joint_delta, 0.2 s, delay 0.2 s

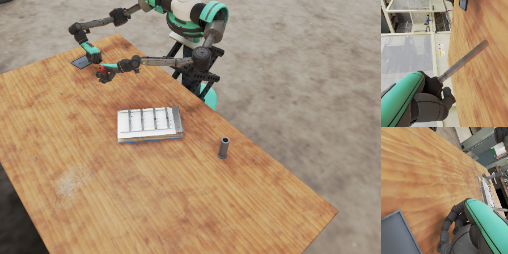R joints 59 41 -26 71 90 -97 -106, 584 -276 21, 28 14 -95, -40 92 1, 0, tips 18 40 106, 20 52 108, 6 44 66, -10 42 59, -21 41 54. L joints 90 27 -81 76 61 -22 -40, 745 -12 122, 81 -3 -58, -8 98 -17, 0, tips 35 -64 103, 20 -38 67, 6 -36 67, -9 -33 63, -22 -31 61. Torso joints 152. Base. Camera 1405 1048 1115, -55 -39 -74, -63 77 6

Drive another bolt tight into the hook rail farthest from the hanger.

R524469467460509420304500t501502499i500497499m500500500r500500500l500499500 L433379549415444510625500t499499499i500492489m499490492r499490492l501491488 B500500500
